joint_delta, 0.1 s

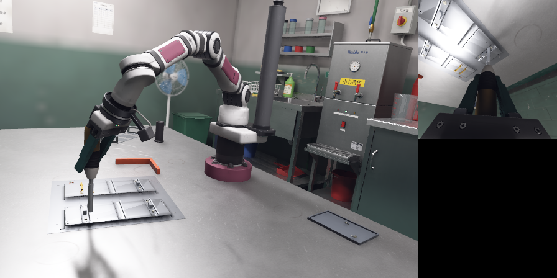R joints -30 57 55 -56 83 77, 533 164 141, 26 -42 -87, 86 51 1, 33. Camera 711 862 376, -57 -79 -22, -82 56 10

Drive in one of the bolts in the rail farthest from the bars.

R480440590503484540467
